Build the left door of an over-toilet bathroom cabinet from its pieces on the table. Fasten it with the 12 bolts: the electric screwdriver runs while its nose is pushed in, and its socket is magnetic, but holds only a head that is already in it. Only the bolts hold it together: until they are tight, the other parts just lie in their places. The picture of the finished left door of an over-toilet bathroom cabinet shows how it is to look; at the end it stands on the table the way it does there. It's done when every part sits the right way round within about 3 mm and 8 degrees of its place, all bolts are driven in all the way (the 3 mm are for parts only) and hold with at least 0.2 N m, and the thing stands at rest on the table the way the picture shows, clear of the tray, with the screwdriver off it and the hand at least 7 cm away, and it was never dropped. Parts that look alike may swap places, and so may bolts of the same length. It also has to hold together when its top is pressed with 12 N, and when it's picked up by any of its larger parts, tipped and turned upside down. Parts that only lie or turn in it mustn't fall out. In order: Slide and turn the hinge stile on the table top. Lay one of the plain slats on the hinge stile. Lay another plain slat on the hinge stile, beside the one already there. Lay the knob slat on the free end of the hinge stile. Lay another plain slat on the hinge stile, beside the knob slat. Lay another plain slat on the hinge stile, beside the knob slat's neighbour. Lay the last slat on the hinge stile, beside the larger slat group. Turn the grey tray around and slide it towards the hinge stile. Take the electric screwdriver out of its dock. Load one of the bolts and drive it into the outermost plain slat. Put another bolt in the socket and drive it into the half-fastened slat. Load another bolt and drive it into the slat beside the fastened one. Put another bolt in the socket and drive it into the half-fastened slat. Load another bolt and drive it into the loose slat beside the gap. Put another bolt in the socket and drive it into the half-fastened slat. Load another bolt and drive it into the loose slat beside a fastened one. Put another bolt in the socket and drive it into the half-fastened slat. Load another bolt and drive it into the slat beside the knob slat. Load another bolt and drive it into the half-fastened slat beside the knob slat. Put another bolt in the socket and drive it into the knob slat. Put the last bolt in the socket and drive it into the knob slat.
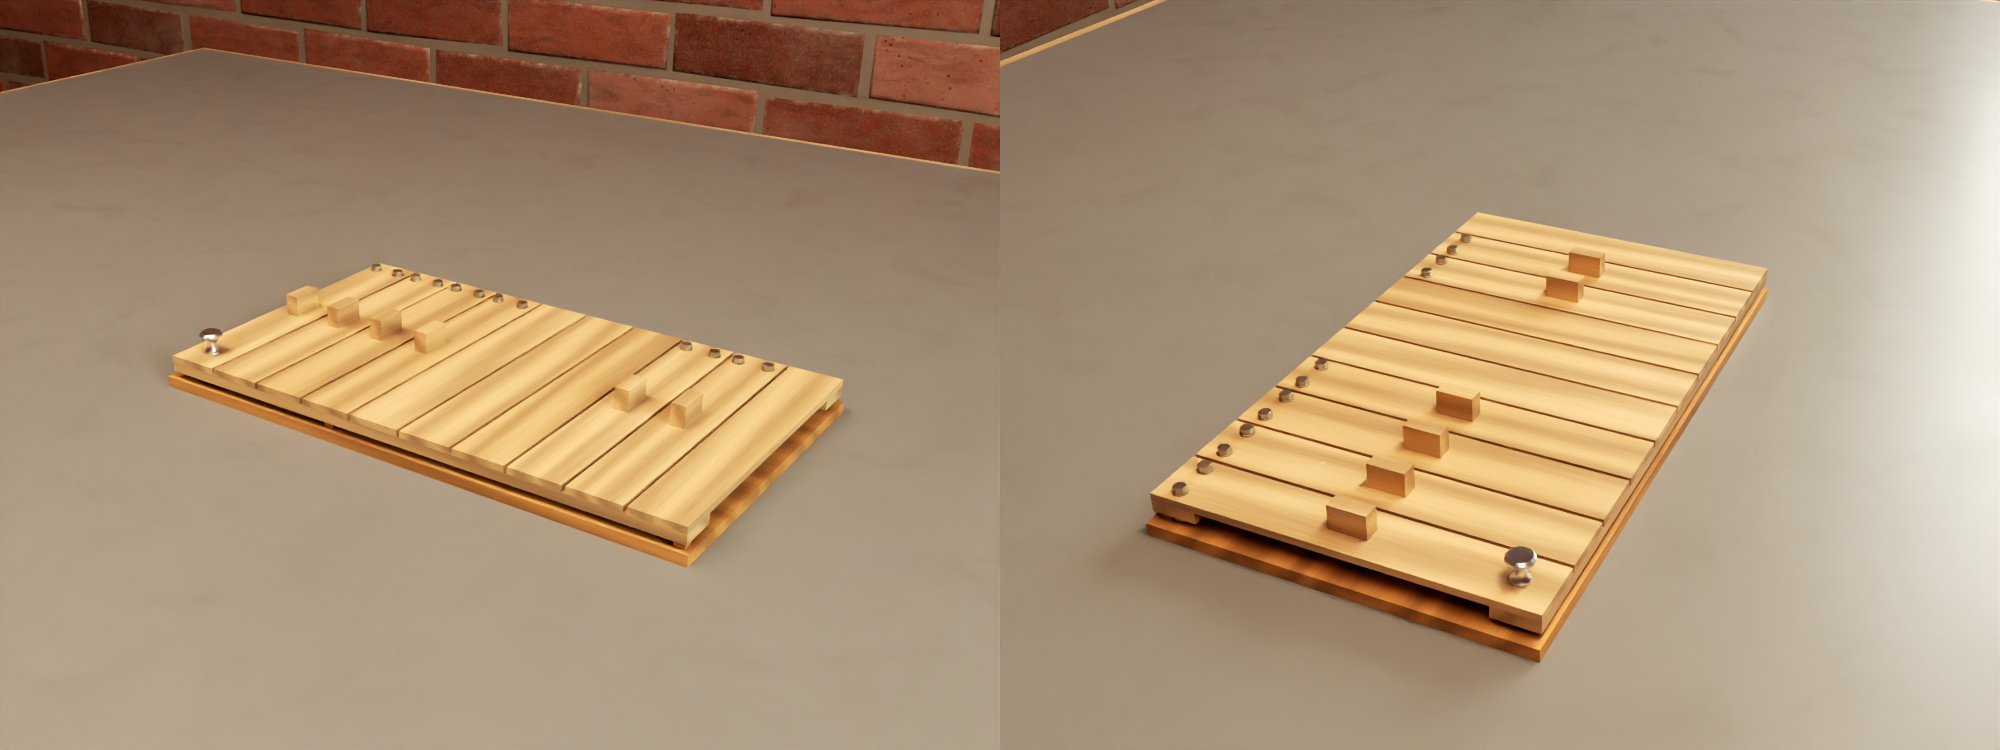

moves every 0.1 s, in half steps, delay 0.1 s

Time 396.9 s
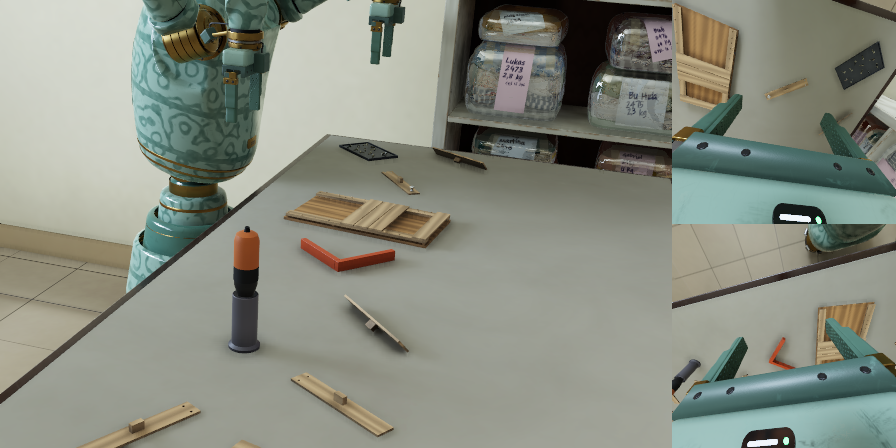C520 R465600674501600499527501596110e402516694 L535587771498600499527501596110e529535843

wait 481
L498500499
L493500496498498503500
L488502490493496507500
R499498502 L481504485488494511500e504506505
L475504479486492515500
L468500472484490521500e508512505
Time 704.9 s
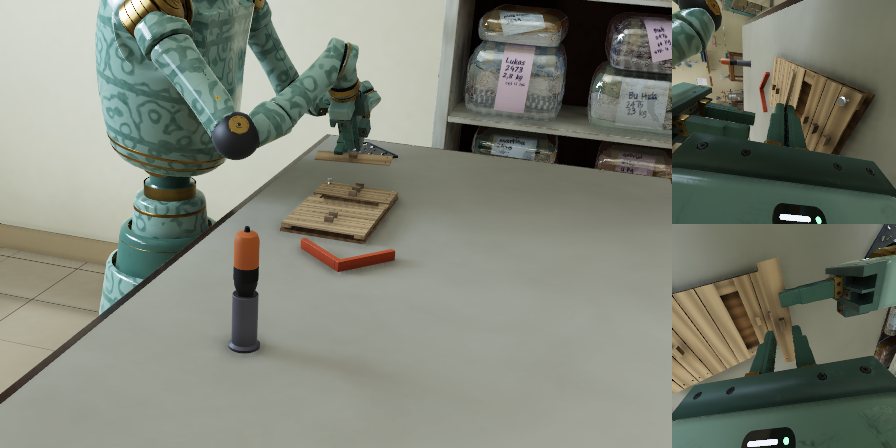C520 R520626732519591537524459588024e462608668 L513636738474541413518591537003e482624844

hold
hold
hold
hold
hold
hold
hold
hold
hold
hold
hold
L498500499
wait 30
R499506504
R500514507
R501524510499502502500
R502530511e491520521
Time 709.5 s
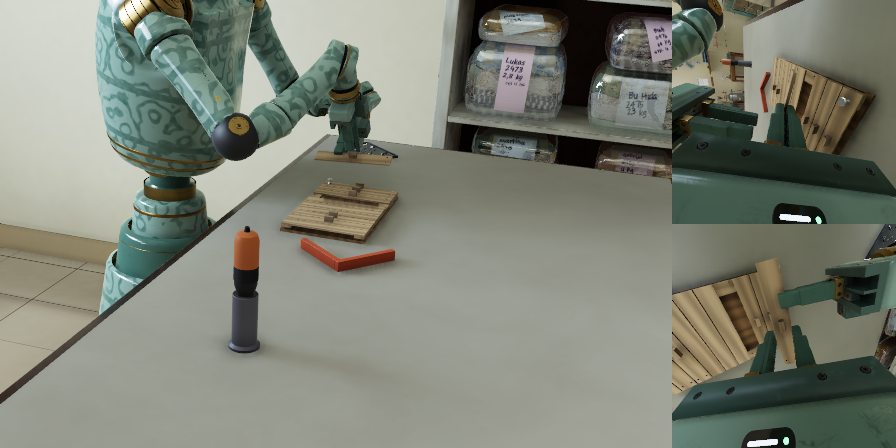C520 R520628733519591537524459588024e462610669 L513636738474541413518591537003e482624844

R502528511 Le495504497
R503522509
R503514507
R501508503
hold
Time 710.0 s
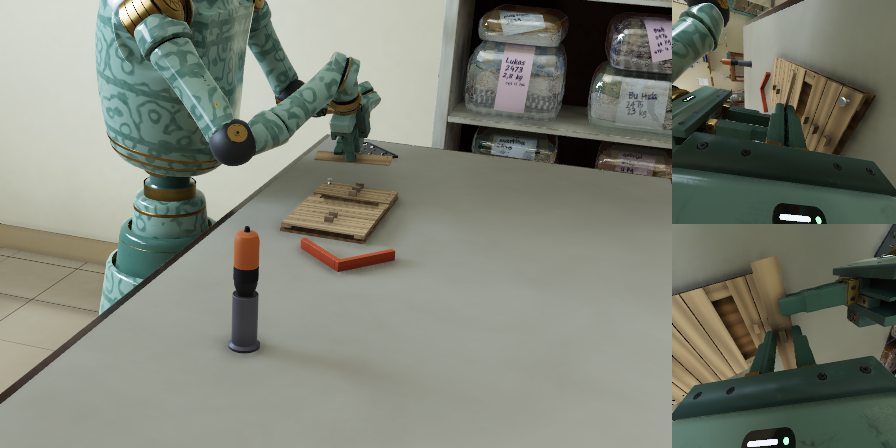C520 R521634735518591537525459588024e460613673 L513636738474541413518591537003e482625843

hold
R499498502500500500476
hold
hold
hold
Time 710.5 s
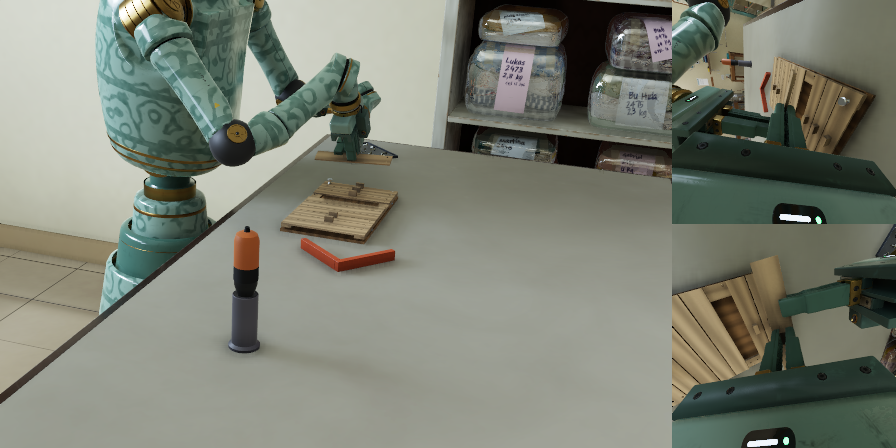C520 R521635735518591537525460588007e460613673 L513636738474541413518591537003e482625843

hold
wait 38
L500500500500500500519
hold
L499498502
L503490514
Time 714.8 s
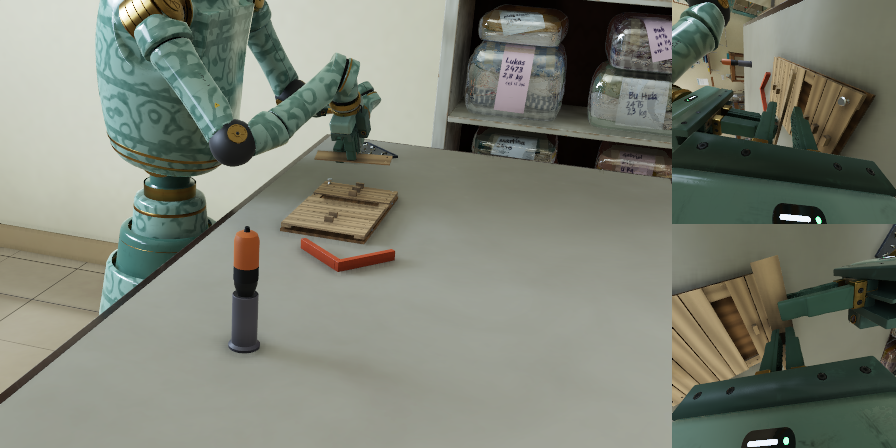C520 R521634735518591537525459588007e460613673 L513636738474541413518591537022e482625843

L507482529
L511480545504502498500
L514486559508504495540
L517498573515510491540
R498498499 L517512583524516485540e522462547
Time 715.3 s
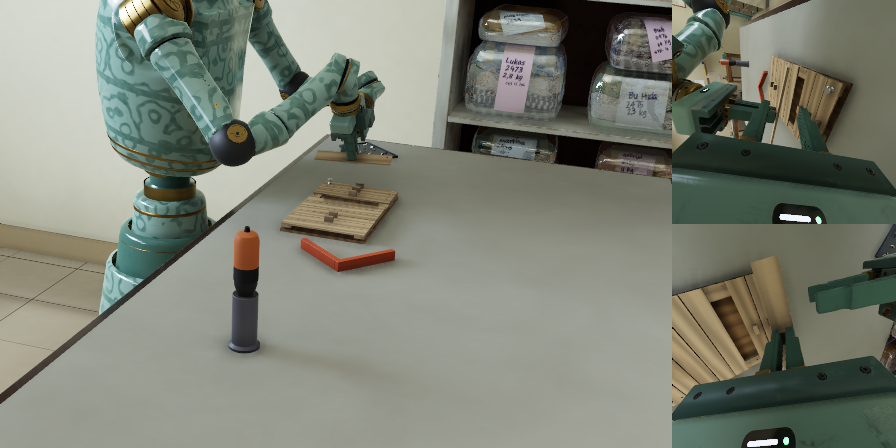C520 R521634735518591537525459588007e460613673 L515633749473545415521589540055e484621851

R497488491497500501500 L517518587526518481540
R495482482494500501500 L515518591526518481530
R496494476487500506500 L515518594528518483500
R499514473479500510500 L516520592529518481500
R499526466472500513500 L515520591529518481500
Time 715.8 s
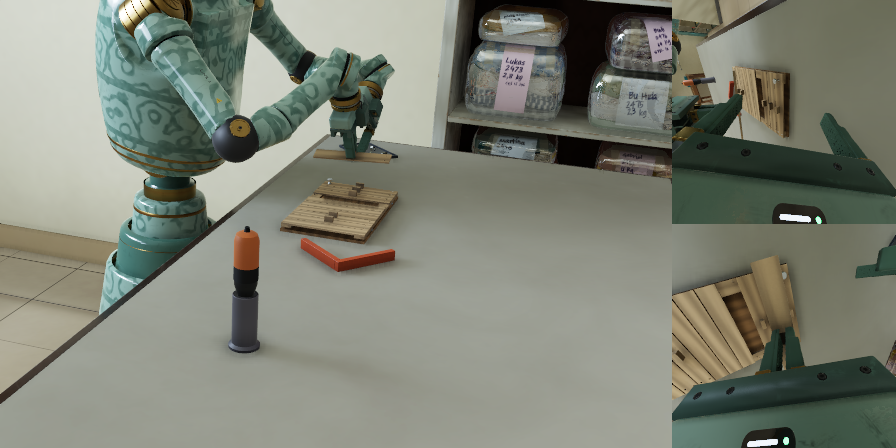C520 R521634731515595528526469591007e463609670 L521639776471571435544570556110e489607866

R497530460470500514500 L513518590529518481500e501464534
R497530460467500514500 L516518589528518483500
R498532463467500514500 L519518591528518483500
R500544471476500511500e509500515 L521518592529518481500
R499554480486500507500 L520516594529518481500
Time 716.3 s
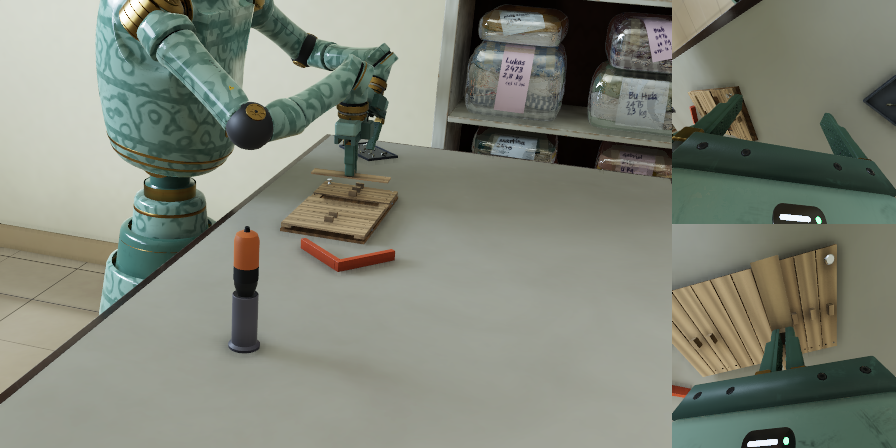C520 R520643721502600502529498596007e469604670 L526644801477589460565545562110e488597875

R497552491 L520514594529518481500
R497538501 L520512594529516481500e485474526
R496520502 L520512590528516483500
R497506501 L520512587528516483500
L519512577525516483500
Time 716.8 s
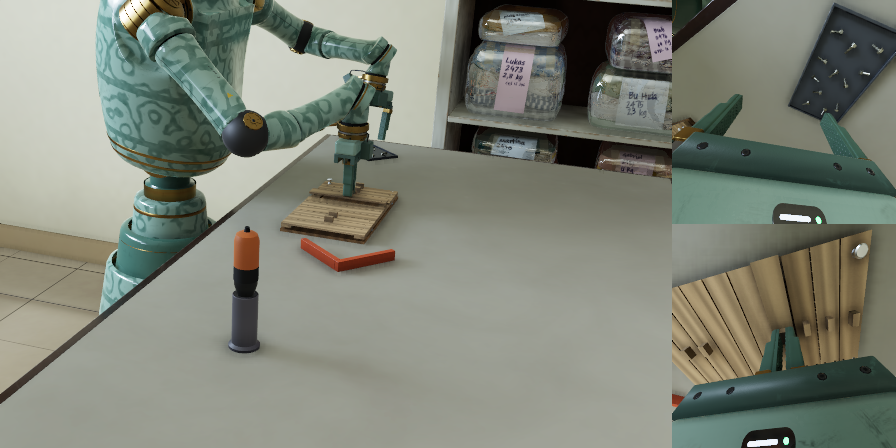C520 R520652720501600499528501596007e466609673 L532648825489599487579517559110e484590882

L516512568521514485500
L513508554517510489500
L510504540513506492500
L505502522
hold
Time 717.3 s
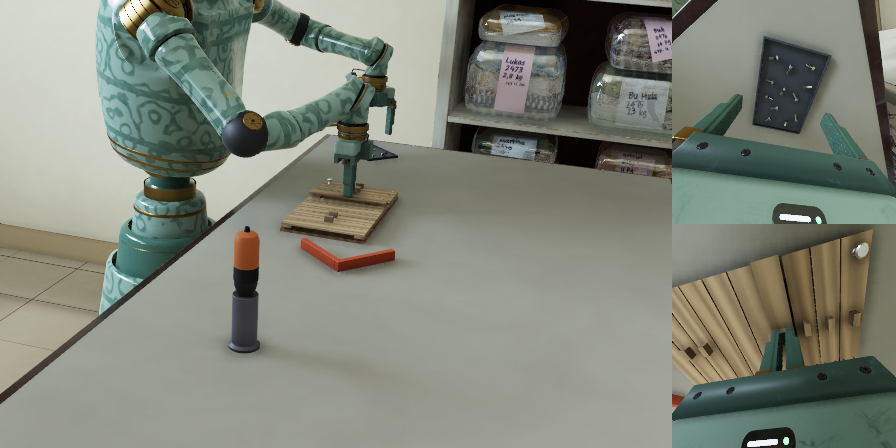C520 R520652720501600499529501596007e466609673 L536650838498600501585502553110e482586886

hold
hold
hold
hold
hold
L500498500
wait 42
R502504501
R501508503500498500500
R501510503
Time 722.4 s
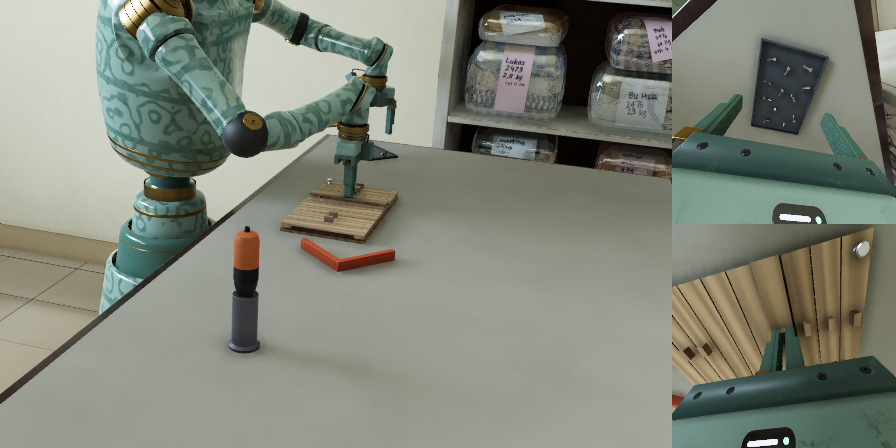C520 R520653720501600499528501596007e466609673 L536650839498600501585501553110e482586886

R499508502
R500508500
R501508498
R501506498
R500506500498498499500
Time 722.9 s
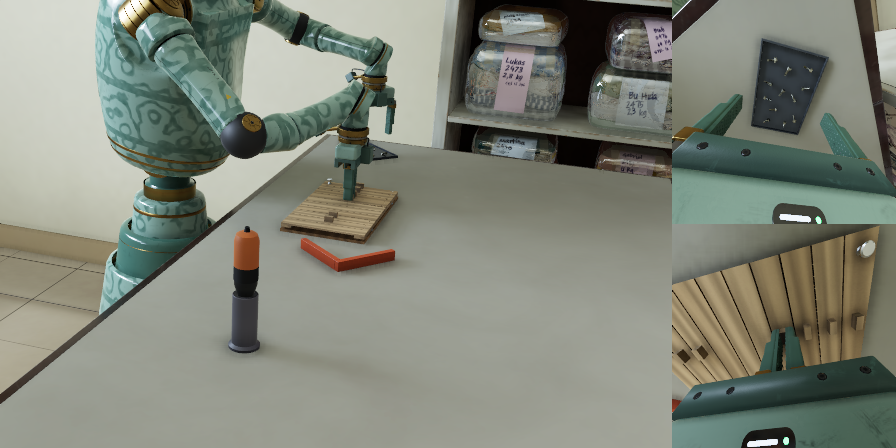C520 R520655720500600499528501596007e466610674 L536650839498600501585501553110e482586886

R500506500498498499500
R501504498498500499500
R501506498500502500500
R501506498500504500500
hold
R500506500498500499500
R500504500
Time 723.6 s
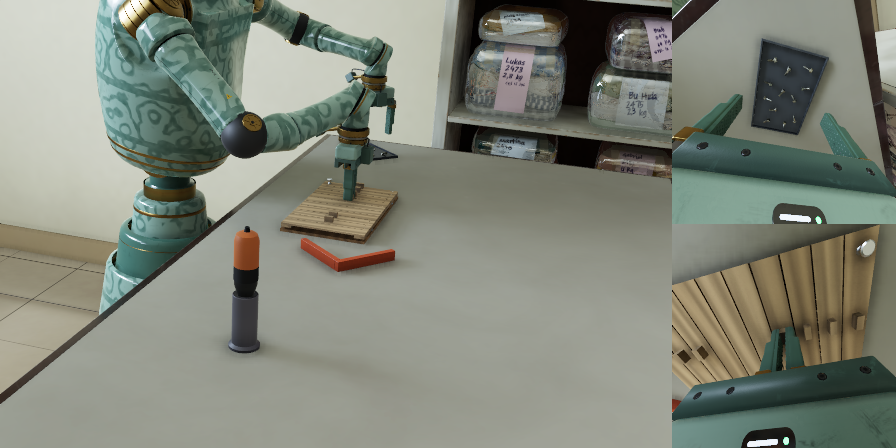C520 R520655720501600499528501596007e466609674 L536650839498600501585501553110e482586886

R502502501
hold
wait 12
R502500501501500498500
hold
hold
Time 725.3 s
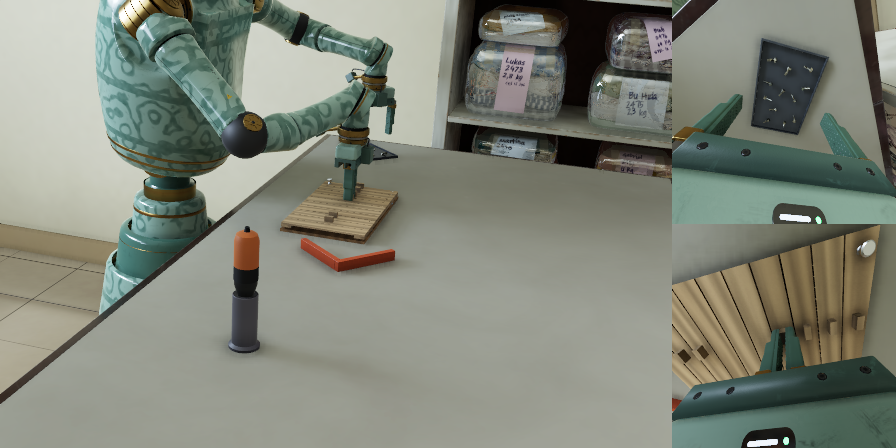C520 R520655721501600499528501596007e466609674 L536650839498600501585501553110e482586886

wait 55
R500500500500500500514 L500506500
R500502500500500500511 L497518501500502500500
L496532502
R498498499 L494540501
R498492499 L494542501e488526492
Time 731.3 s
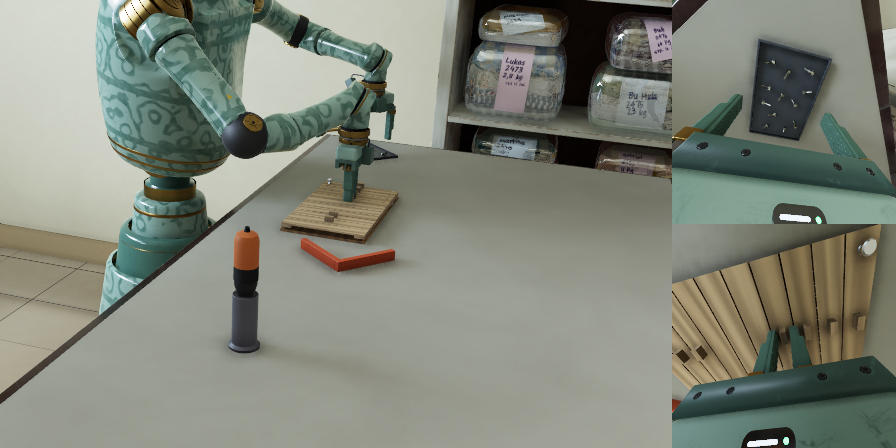C520 R520655720501600499528501596018e466610674 L535656839498600501585502552110e481589885

R498476499 L497534501501502498500
R498458496498500499500 L497524501
R497444486498502499500e511474479
R491446463498504499540 L500502500500500500460
R483466431496510495540 L500500500500500500460
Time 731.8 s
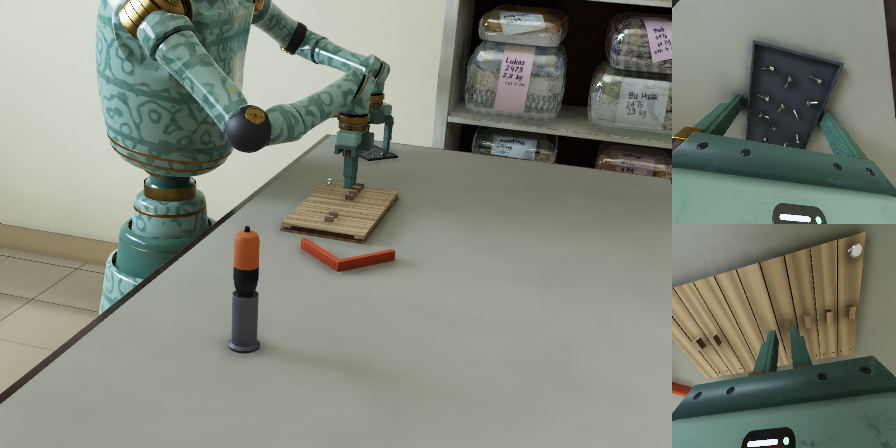C520 R519644717502600498529502596027e467604669 L535661839498600501586501551096e480592883

R475486407494514494539 L498500499500500500460
R470494397494514494500e441494430 L498500499500500500490
R468492395494514494500 L498500499500500500490
R469492398494514494500 L498500499500500500490
R471492402494514494500e435488446
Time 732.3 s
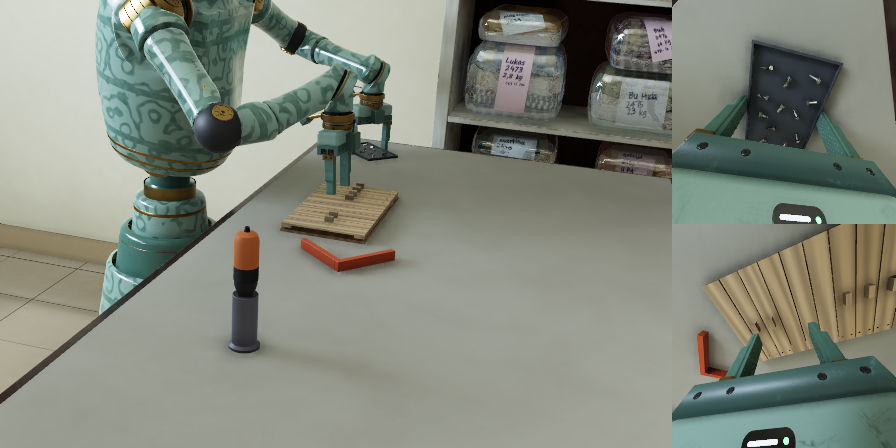C520 R512641691508599492542504591066e452601650 L535661839498600501586501551096e480592883

R470494404494514494500
R470496404494514494500
R469494401494514494500
R467492400494514494500e430476461
R465490400493514493500
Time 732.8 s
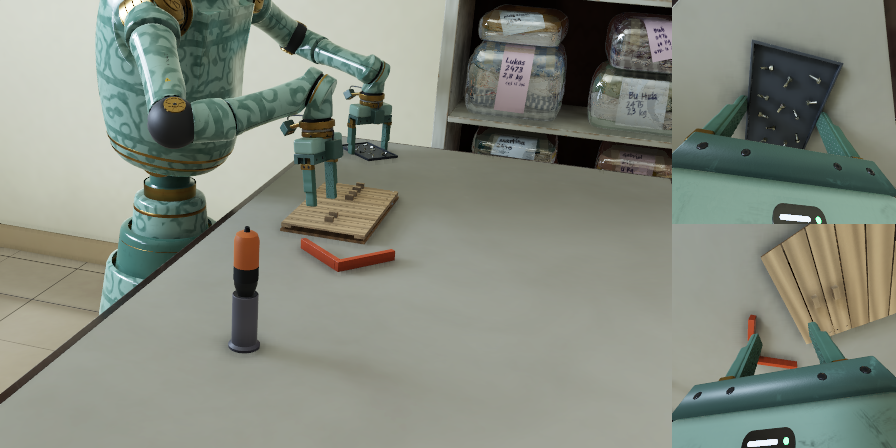C520 R503640664512598486553505585066e433596638 L535661839498600501586501552096e479592884

R465488400493514493500
R466484399494514494500
R467486397494514494500
R467490397495514492500
R468492395494514491500
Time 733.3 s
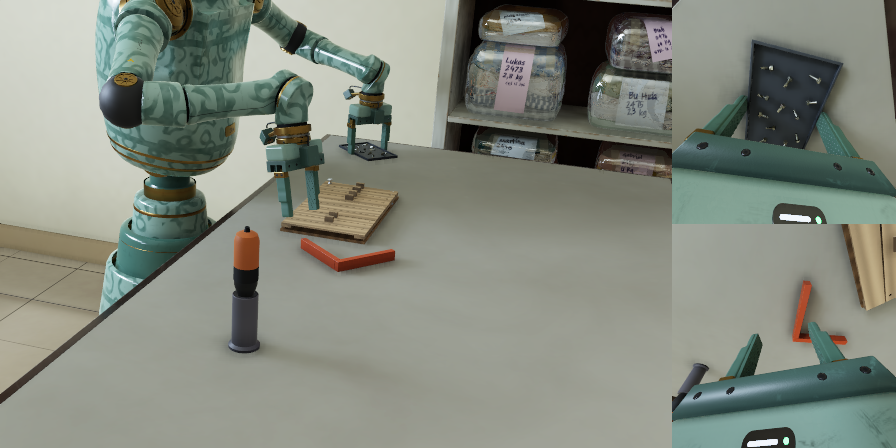C520 R495637640516597480563506578066e418586632 L535661839498600501586501552096e479592884

R465492396493514493500
R467490400494514494500
R469490401494514494500
R469490401494514491500
R470490399494514491500
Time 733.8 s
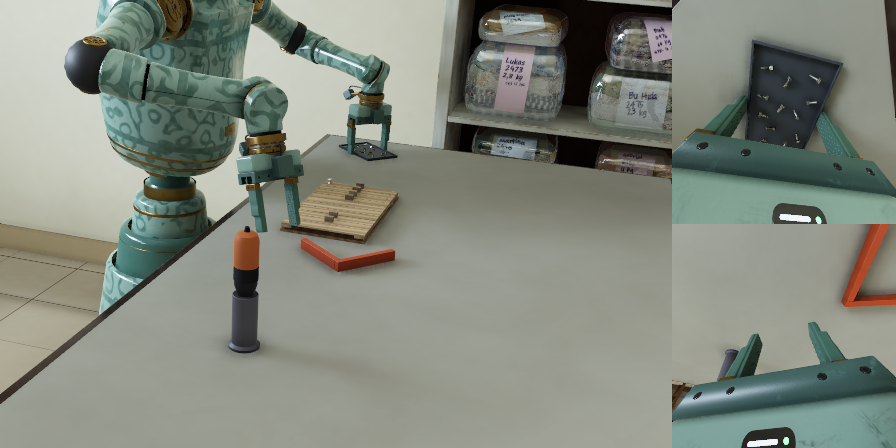C520 R485635610520594472574505567066e404568628 L535661839498600501586501552096e479592884

R471492398493514493500
R470494397494516494500
R467494400494514494500
R470490404494514491500
R473488410493514493500
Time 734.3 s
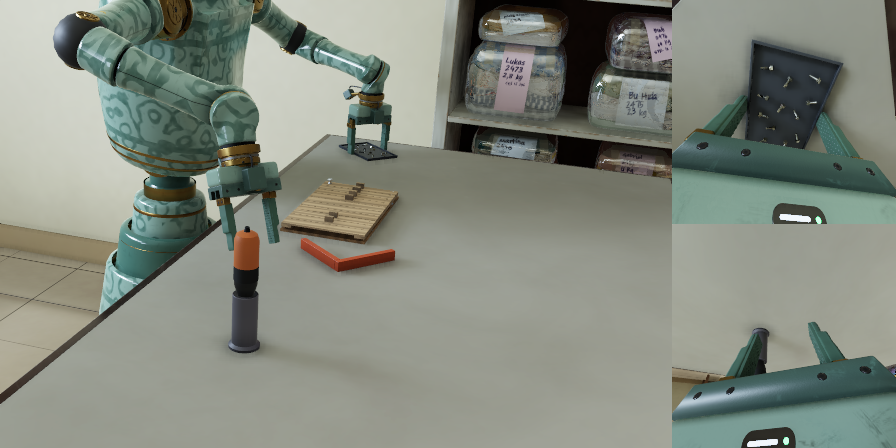C520 R477633583522591464582503557066e401560627 L535661839498600501586501552096e479592884

R473488420494512494500
R476492434496510495500
R481496449498508496500
R487498468
R495500485498502499500
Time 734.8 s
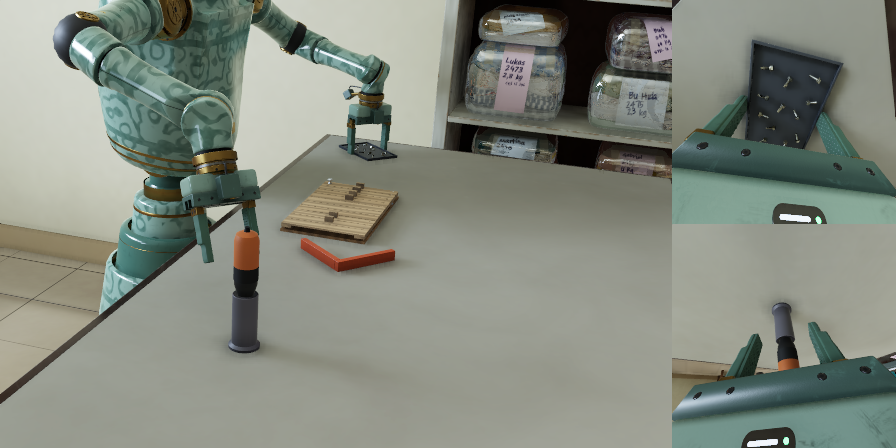C520 R471631567523589460586501550066e401561627 L535661839498600501586501552096e479592884

R499500497
hold
hold
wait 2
L503498499
L504496498500504500500
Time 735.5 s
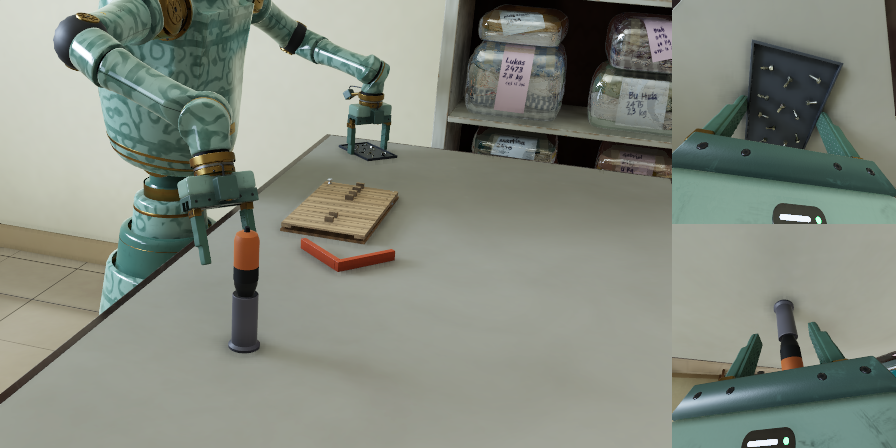C520 R471631566523589459587501550066e401561627 L535661839498600501586501552096e480592883

L506492494498508499500
L504490491498514499500
L502490487500522500500
L498492484500528500500
L499492483500532500500
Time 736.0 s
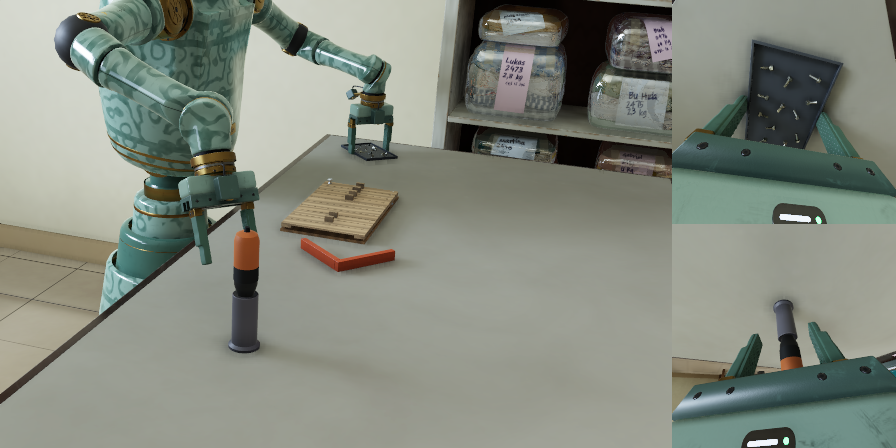C520 R471631567522589459587501550066e401561627 L536661837498600501590501543096e480593883

L499492483500534500500
L500492481500536500500
L499486480498536499500
L497486479498536499500
L497492479500534500500
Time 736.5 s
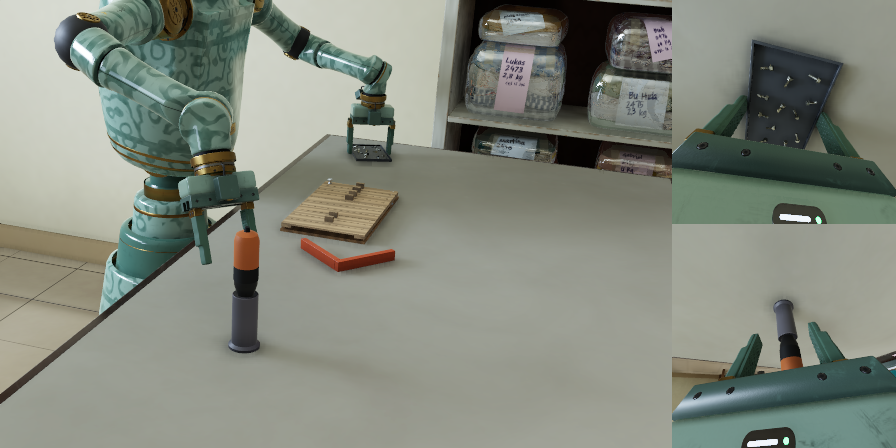C520 R471631567522589459587501550066e401561627 L536660832498600501600501508096e482595880

L498496477500534500500
L500494478500536500500
L498492477500536500500
L498492477498536499500
L499492480498536499500
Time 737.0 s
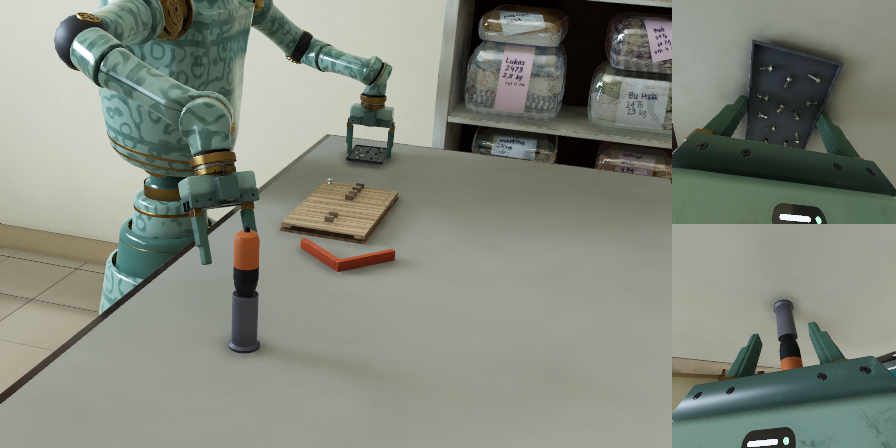C520 R471631567522589459587501550066e401561627 L535660827498600502597502477096e484598877

L497494479500536500500
L497494479500534500500e504516486
L499494480500534500500
L498494482500536500500
L498494482500536500500
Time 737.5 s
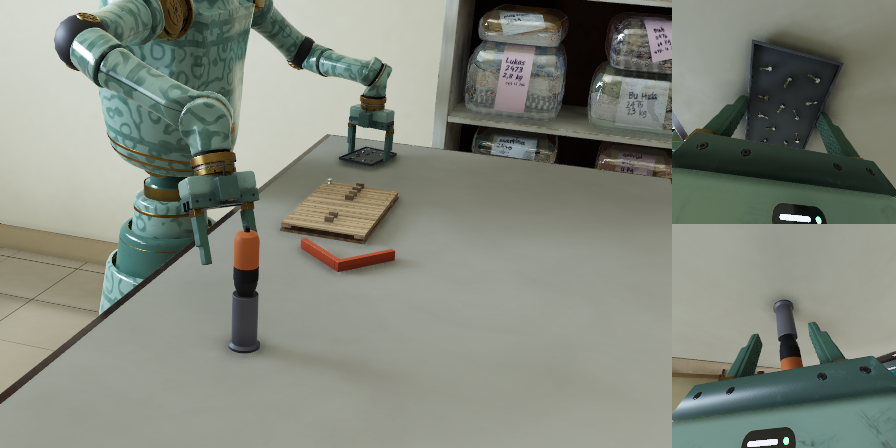C520 R471631567522589459587501550066e401561627 L535660821499600502584502446096e486601874

L497494479498536499500
L497492479498536499500
L499492480500536500500
L499492480500536500500
L498492477500536500500
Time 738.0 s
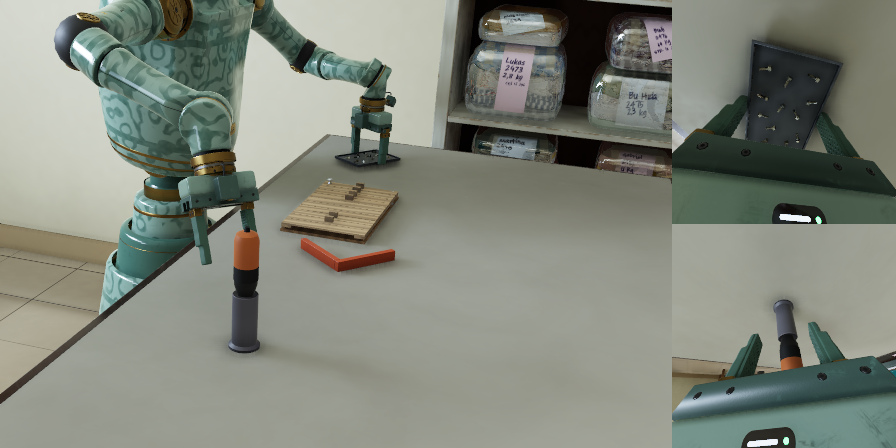C520 R471631567522589459587501550066e401561627 L535660815500600502558501419096e488603870

L497494479500534500500
L497494479498534499500
L497496479498536499500
L497494479500536500500
L500494478500536500500
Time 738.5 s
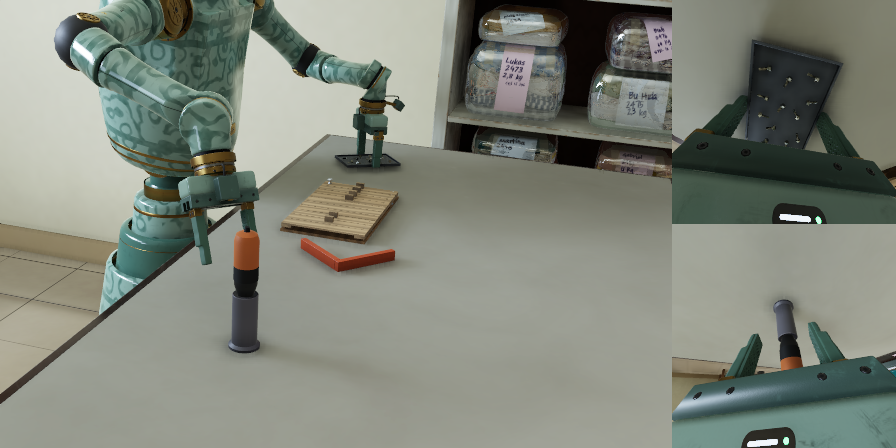C520 R471631567522589459587501550066e401561627 L534660809501600501527501404096e490605866

L500494478500536500500
L500494478500536500500
L497494479500536500500
L497492479498536499500e504512483
L499492480498534499500
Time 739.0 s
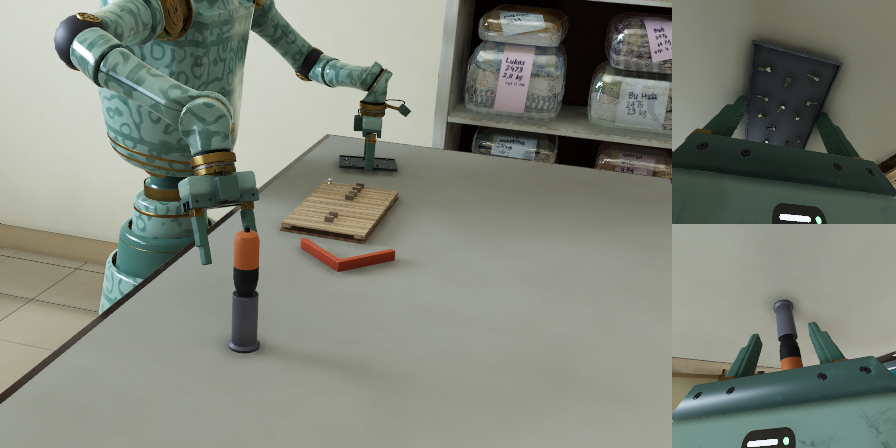C520 R471631566522589459587501550066e401561627 L534660804501600501493501400096e492608862

L500492478500534500500
L500492478500534500500
L498494482500532500500
L499496487500528500500
L499494490500520500500
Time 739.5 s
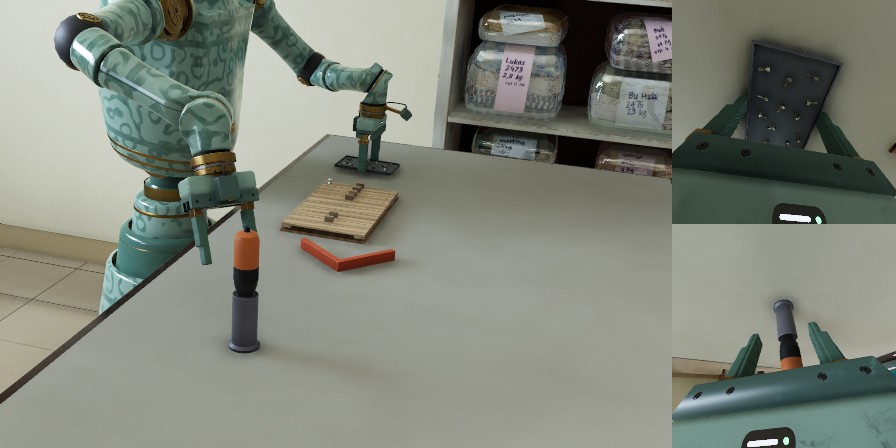C520 R471631566522589459587501550066e401561627 L534660798501600500462501407096e494609858

L498494492500514500500
L499494494500508500500
L498494499500504500500
hold
hold
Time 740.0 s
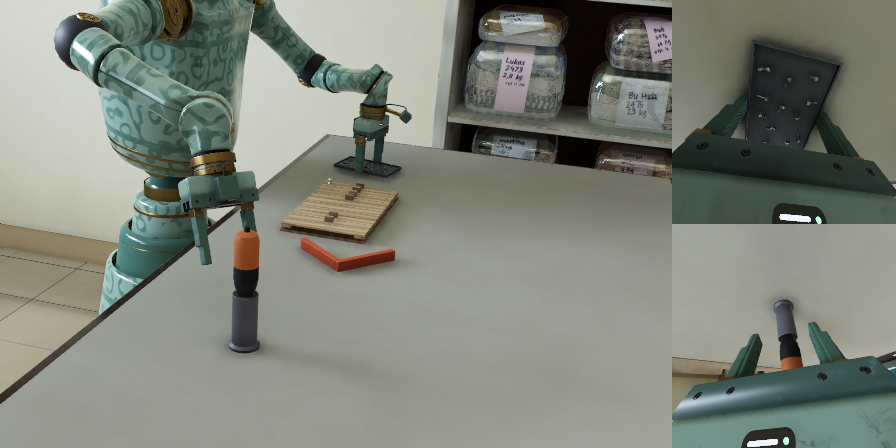C520 R471631566522589459587501550066e401561627 L534660797501600500453501412096e494609857

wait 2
L498498499
L498500499499500497500
L498502499
L498500499
L497500498
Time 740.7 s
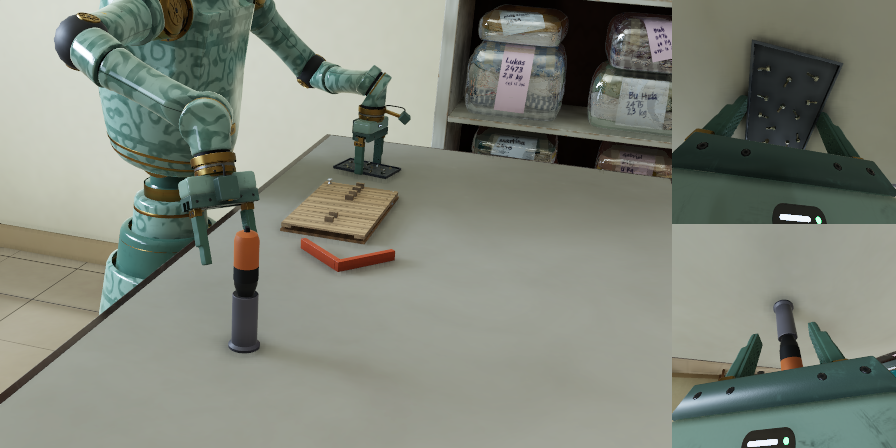C520 R471631566522589459587501550066e401561627 L534661796502600500453501412096e494610857

L500494500
hold
hold
L497494501
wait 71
R498498499 L500498500500500500514
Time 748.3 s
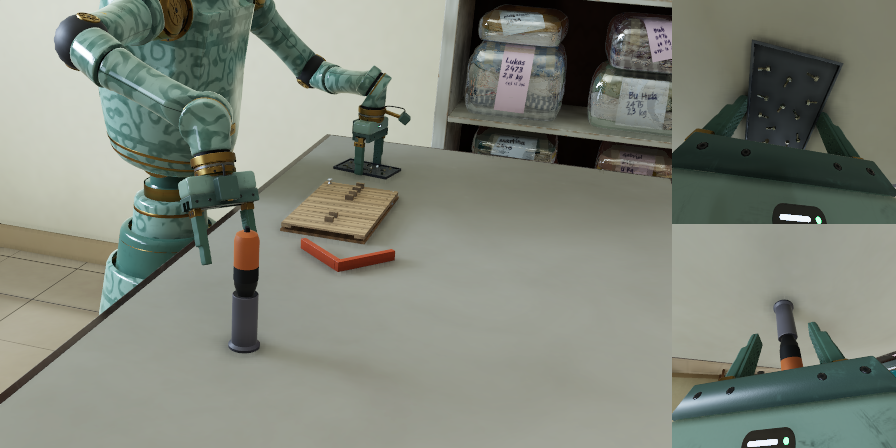C520 R471631566522589459587501550066e401561627 L534661796502600500453501412096e494610857

R506498487
R513500473
R520502463
R524500456
R526498457 L498486503
